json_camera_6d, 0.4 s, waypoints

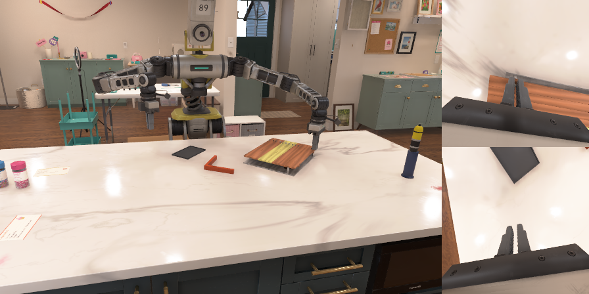R -316 -93 1430, -1 94 34, 58 29 -77, 9. L 444 0 1507, -2 94 34, -55 27 -79, 6. Base. Camera 559, 2 -94 -34
{"right": {"position": [-0.316, -0.093, 1.430], "rotation": [0.817, -0.186, 0.546, 0.576, 0.286, -0.765], "gripper": 0.009}, "left": {"position": [0.444, 0.000, 1.507], "rotation": [0.837, 0.199, -0.510, -0.547, 0.273, -0.791], "gripper": 0.006}, "base": [0.000, 0.000, 0.000]}

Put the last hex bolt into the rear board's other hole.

{"right": {"position": [-0.316, -0.093, 1.430], "rotation": [0.817, -0.186, 0.546, 0.576, 0.286, -0.766], "gripper": 0.010}, "left": {"position": [0.445, 0.001, 1.508], "rotation": [0.837, 0.199, -0.509, -0.547, 0.274, -0.791], "gripper": 0.021}, "base": [0.000, 0.000, 0.000]}
